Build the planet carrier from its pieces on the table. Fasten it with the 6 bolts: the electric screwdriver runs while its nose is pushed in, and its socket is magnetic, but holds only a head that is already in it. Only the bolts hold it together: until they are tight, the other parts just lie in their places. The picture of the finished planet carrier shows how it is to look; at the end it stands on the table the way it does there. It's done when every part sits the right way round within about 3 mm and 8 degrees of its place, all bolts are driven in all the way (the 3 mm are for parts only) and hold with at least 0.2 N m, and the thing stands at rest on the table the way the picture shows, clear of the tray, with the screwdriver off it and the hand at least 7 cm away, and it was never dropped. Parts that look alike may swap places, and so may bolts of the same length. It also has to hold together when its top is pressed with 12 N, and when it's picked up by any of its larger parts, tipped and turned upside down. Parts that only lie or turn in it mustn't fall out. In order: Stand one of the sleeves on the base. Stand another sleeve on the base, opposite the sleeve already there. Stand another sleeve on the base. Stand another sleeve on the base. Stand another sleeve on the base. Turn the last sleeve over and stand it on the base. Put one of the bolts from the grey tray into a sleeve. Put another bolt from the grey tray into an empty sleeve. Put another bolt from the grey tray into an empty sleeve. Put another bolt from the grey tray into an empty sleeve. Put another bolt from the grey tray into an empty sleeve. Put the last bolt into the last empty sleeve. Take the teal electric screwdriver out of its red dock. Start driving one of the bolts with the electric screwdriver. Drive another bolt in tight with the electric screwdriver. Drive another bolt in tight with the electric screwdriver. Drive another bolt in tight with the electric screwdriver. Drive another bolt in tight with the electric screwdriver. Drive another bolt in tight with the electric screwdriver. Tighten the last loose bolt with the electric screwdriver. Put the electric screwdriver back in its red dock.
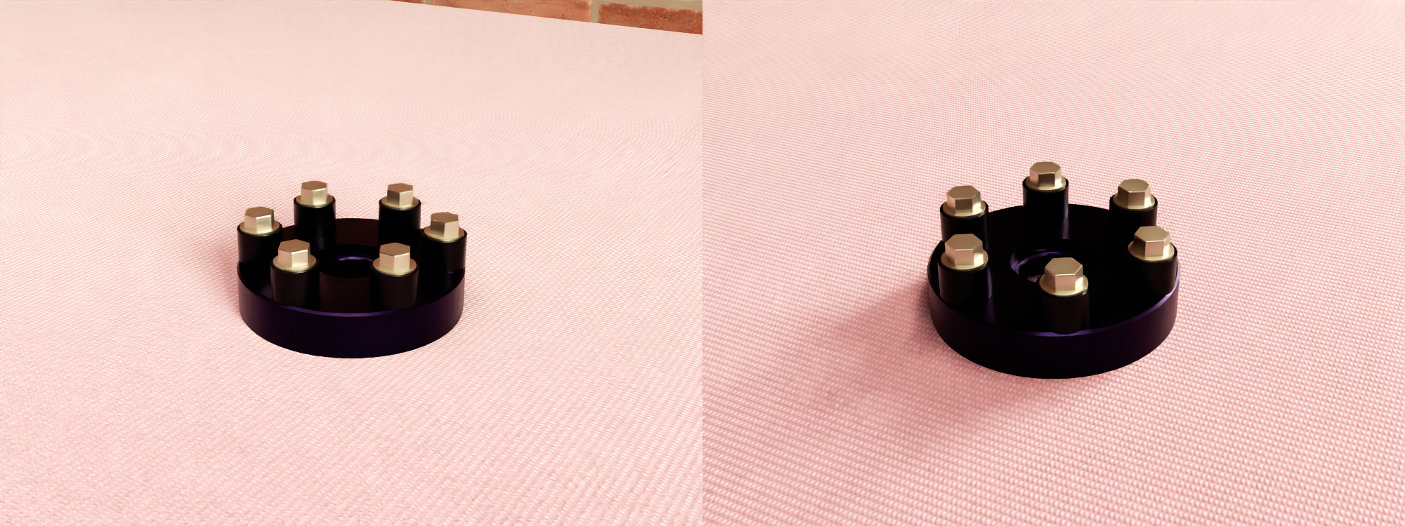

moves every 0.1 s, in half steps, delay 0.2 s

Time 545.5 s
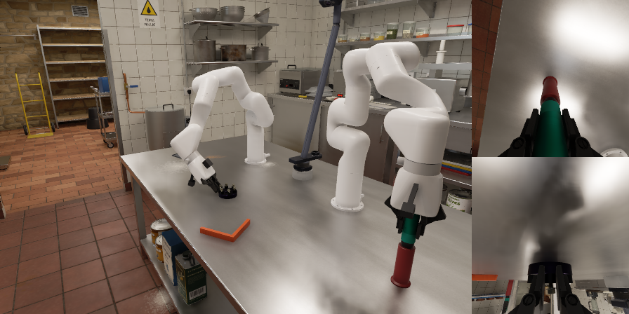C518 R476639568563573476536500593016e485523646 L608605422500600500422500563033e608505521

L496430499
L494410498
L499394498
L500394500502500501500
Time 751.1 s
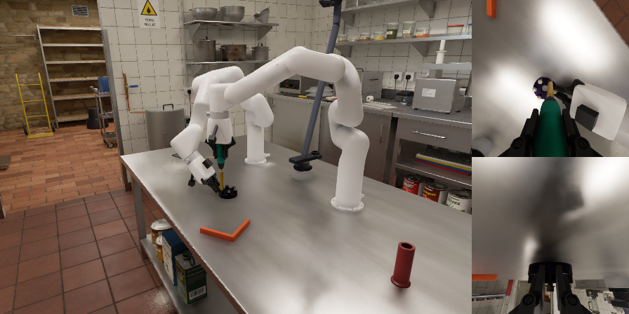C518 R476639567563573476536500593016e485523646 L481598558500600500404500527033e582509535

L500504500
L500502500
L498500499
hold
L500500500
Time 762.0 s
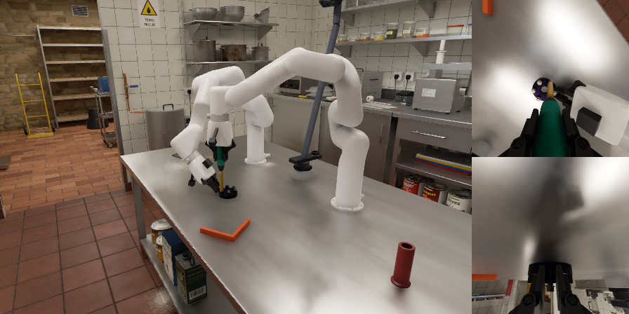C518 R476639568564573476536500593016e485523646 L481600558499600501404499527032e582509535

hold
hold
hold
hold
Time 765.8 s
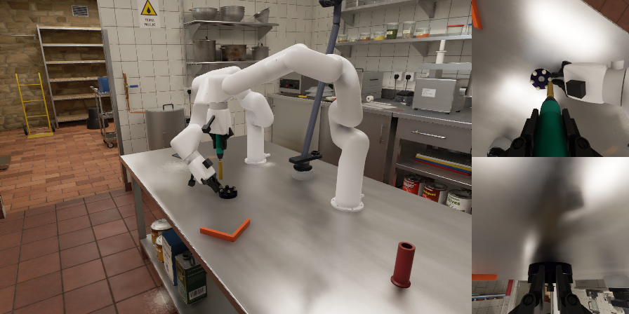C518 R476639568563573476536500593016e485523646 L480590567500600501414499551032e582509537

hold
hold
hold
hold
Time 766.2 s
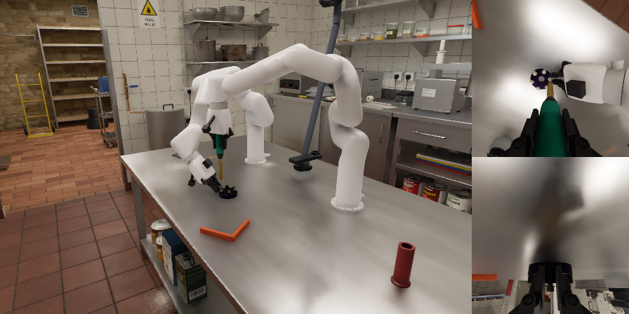C518 R476639568563573476536500593016e485523646 L480590567500600501414499551032e582509537

hold
hold
hold
hold
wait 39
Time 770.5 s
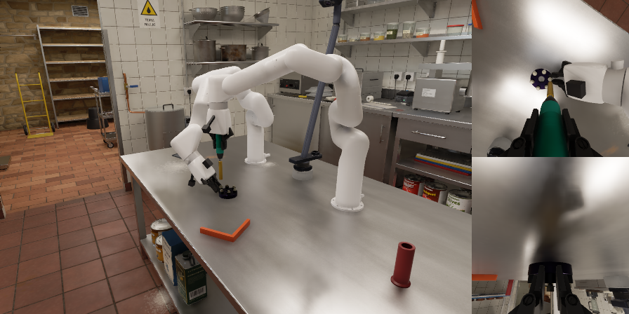C518 R476639568563573476536500593016e485523646 L480590567500600501414499551032e582509537

hold
hold
hold
hold
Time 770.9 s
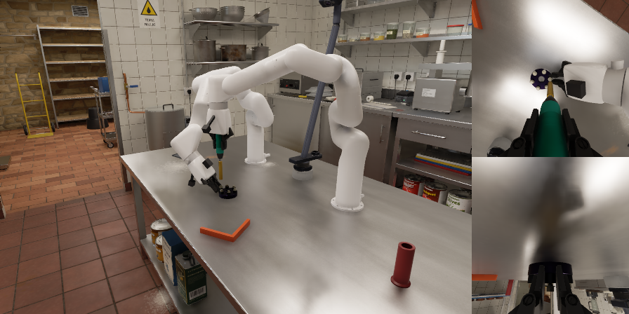C518 R476639568563573476536500593016e485523646 L480590567500600501414499551032e582509537

hold
hold
hold
hold
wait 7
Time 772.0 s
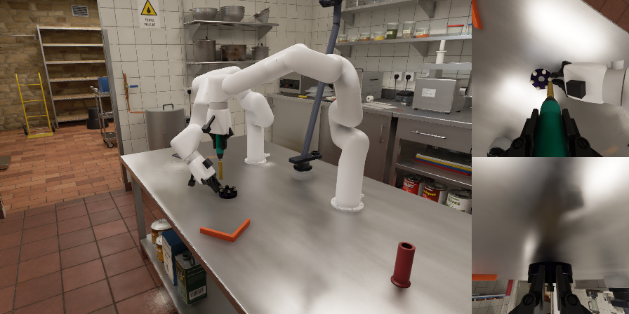C518 R476639568563573476536500593016e485523646 L480590567500600501414499551032e582509537

hold
hold
L501504498500502500500
L501516496
L499526496500502500500
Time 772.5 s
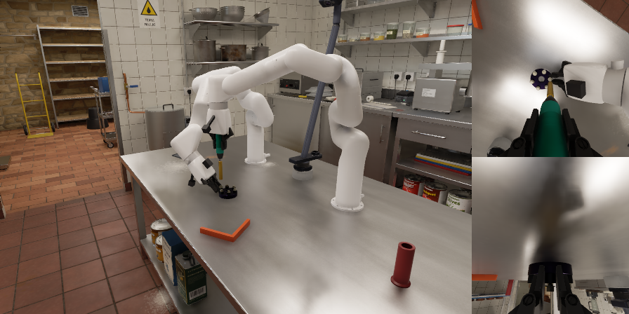C518 R476639568563573476536500593016e485523646 L480590567500600501414499551032e582509537

L499528496500504500500
L499520498
L498514499
hold
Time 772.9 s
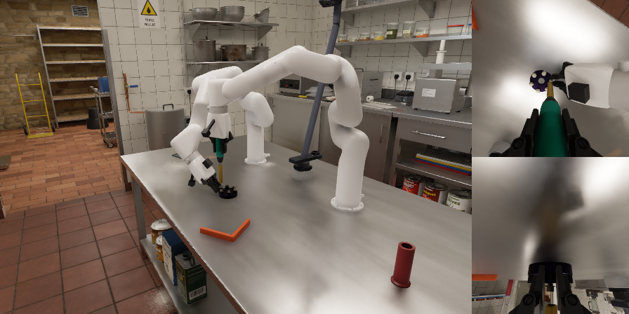C518 R476639568564573476536500593016e485523646 L480594566500600501415500553032e581510536

L500502500
hold
hold
hold
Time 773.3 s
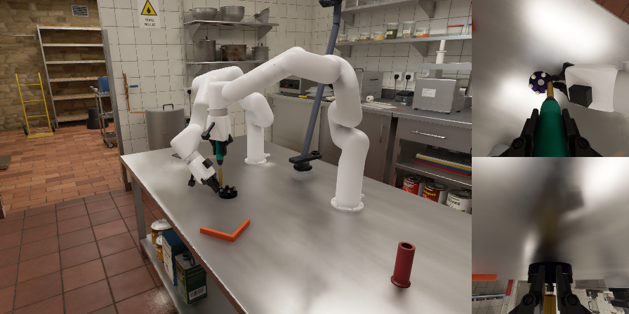C518 R476639568563573476536500593016e485523646 L480597566500600501415499553032e580510536

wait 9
L500500500
L500502500
L500504500
L500506500
L500504500
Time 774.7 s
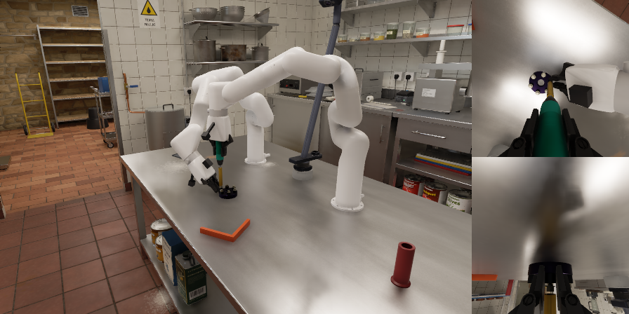C518 R476639568564573476536500593016e485523646 L480597566500600501415499553032e580510536

L500504500
L500504500
L500502500
L500502500
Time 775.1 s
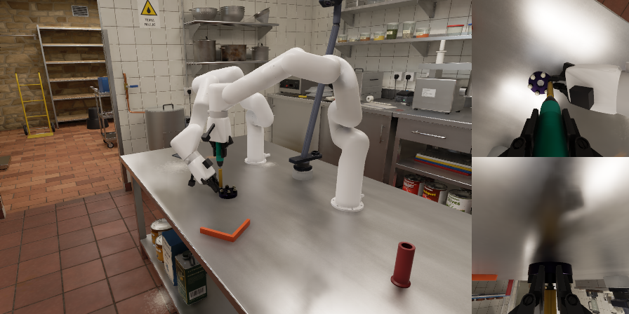C518 R476639568564573476536500593016e485523646 L480598566500600501415499553032e580510536

L500504500
hold
L502506501
hold
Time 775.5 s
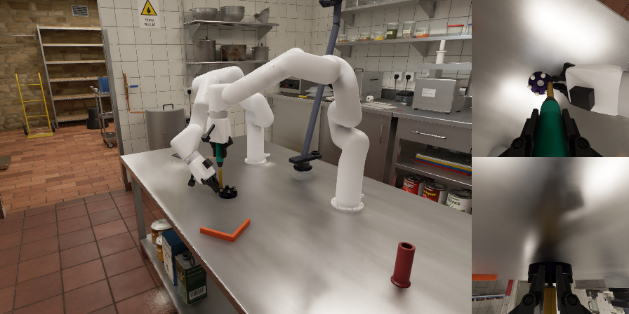C518 R476639567563573476536500593016e485523646 L480599566500600501415500553032e579510536

L502504499
hold
hold
hold
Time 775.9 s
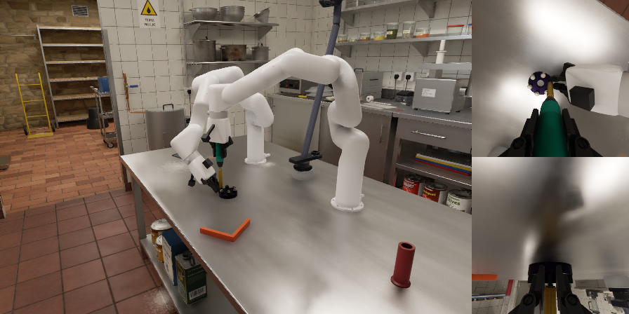C518 R476639568563573476536500593016e485523646 L480599566500600501415499553032e580510536

L500504500
hold
hold
hold
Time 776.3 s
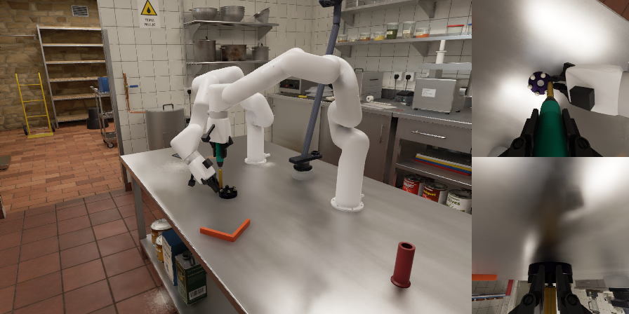C518 R476639567563573476536500593016e485523646 L480599566500600501415500553032e579510536

hold
Le503498509
hold
hold
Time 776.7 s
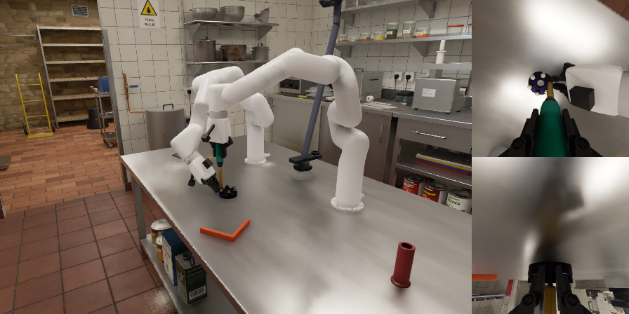C518 R476639567563573476536500593016e485523646 L480599566500600501415500553032e579510536

hold
hold
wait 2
L502508499
L504510499
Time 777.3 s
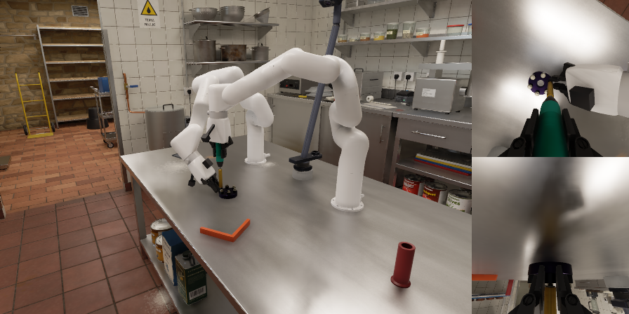C518 R476639568563573476536500593016e485523646 L480599566500600501415500553032e580510537

L504510499
L502510499
hold
hold
